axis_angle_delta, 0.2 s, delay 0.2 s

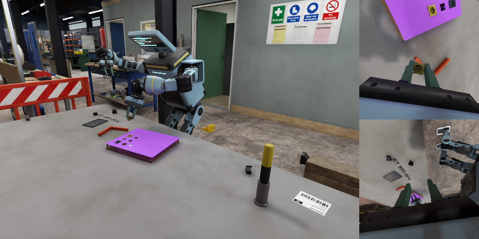R 405 -367 294, 3 50 -86, -100 -1 -4, 42. L 575 187 93, 45 11 -89, 85 -36 38, 27. Base. Camera 1273 1349 523, -66 -68 -32, -71 70 0

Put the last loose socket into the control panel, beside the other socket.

right position: 0.0 0.0 0.0
left position: 4.1 8.7 0.1; rotation: 0.65 -0.15 -0.74 27.4; gripper: 0.0
